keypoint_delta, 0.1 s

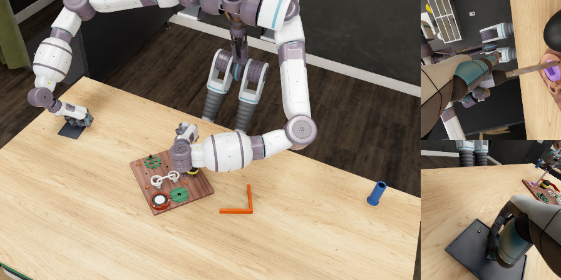R -518 1387 1384, 6 99 15, 100 -5 -4, 0, tips 24 48 133, 28 67 135, 9 54 93. L -81 1232 1232, -59 35 73, -75 11 -66, 0, tips 84 -118 98, 31 -42 82, 7 -44 71. Base. Camera 2149, 4 72 69, 100 -5 0

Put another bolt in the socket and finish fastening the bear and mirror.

R500502500500501500500501500t500503500i500498501m500500500 L500504500500501500500501500t500500500i500498496m500496498 B500500500
